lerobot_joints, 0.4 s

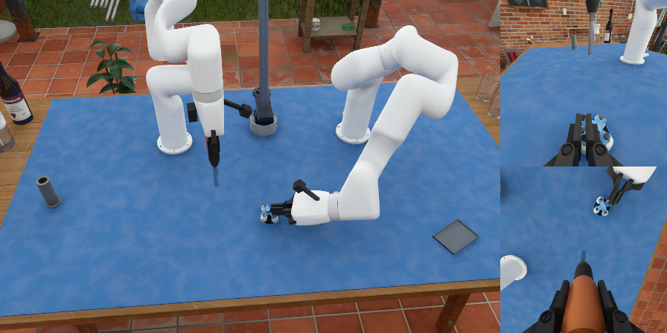R joints -1 -27 21 132 10 74 98, 376 -183 284, 0 1 -100, 99 12 0, 38. L joints -16 42 35 119 65 57 -147, 451 -1 64, -28 -91 -31, -95 30 0, 5. Camera 1238 -154 1045, -70 6 -71, 8 100 0
{"right_j1.pos": -1.0, "right_j2.pos": -27.4, "right_j3.pos": 21.1, "right_j4.pos": 131.7, "right_j5.pos": 10.4, "right_j6.pos": 74.4, "right_j7.pos": 98.1, "right_grip.pos": 42, "left_j1.pos": -15.8, "left_j2.pos": 41.6, "left_j3.pos": 34.8, "left_j4.pos": 118.8, "left_j5.pos": 64.6, "left_j6.pos": 57.0, "left_j7.pos": -147.1, "left_grip.pos": 6}

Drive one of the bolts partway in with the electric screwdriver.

{"right_j1.pos": -2.6, "right_j2.pos": -17.2, "right_j3.pos": 34.4, "right_j4.pos": 123.1, "right_j5.pos": 10.7, "right_j6.pos": 71.2, "right_j7.pos": 127.1, "right_grip.pos": 31, "left_j1.pos": -15.8, "left_j2.pos": 41.6, "left_j3.pos": 34.8, "left_j4.pos": 118.8, "left_j5.pos": 64.6, "left_j6.pos": 57.0, "left_j7.pos": -147.1, "left_grip.pos": 8}
